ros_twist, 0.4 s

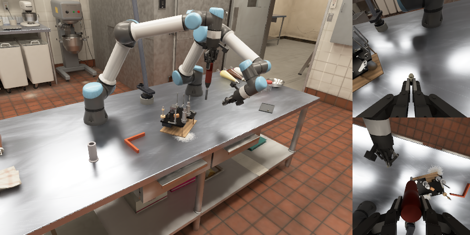R 486 124 390, -1 -2 -100, 26 -97 1, 37. L 528 264 131, -73 -9 -68, 4 98 -17, 4. Camera 1461 -911 775, -68 56 -46, 62 79 4

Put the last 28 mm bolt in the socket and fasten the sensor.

right_twist: {linear: {x: 0.000, y: 0.000, z: 0.000}, angular: {x: 0.00, y: 0.00, z: 0.00}}
right_gripper: {position: 0.000}
left_twist: {linear: {x: -0.035, y: -0.197, z: 0.032}, angular: {x: 0.21, y: 0.53, z: 0.37}}
left_gripper: {position: 0.000}
